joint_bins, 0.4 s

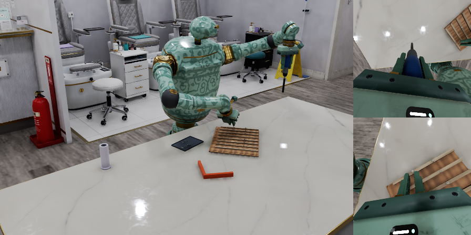R joints 85 32 -97 109 -98 55 -59, 394 19 51, -22 60 -77, 93 37 2, 13. L joints 131 64 -92 101 164 -143 77, 465 359 333, 0 0 -100, -33 -94 0, 34. Torso joints 237. Base. Camera 1645 -1312 816, -74 56 -38, 60 80 0

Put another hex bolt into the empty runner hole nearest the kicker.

153 145 114 121 143 190 177 30 128 128 128 128 128 128 128 0 128 128 128 128
